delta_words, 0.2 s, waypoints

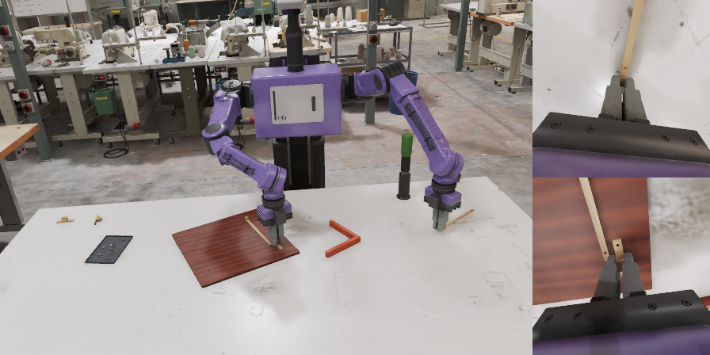R -24 775 1178, 0 100 0, 90 0 44, 11. L 477 773 1198, 0 100 0, 58 0 -82, 8. Base. Camera 1562, -3 43 90, 100 7 0

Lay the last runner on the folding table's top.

R down 1 tipaway 0 close 11 L up 43 tipaway 0 close 8 B500500500
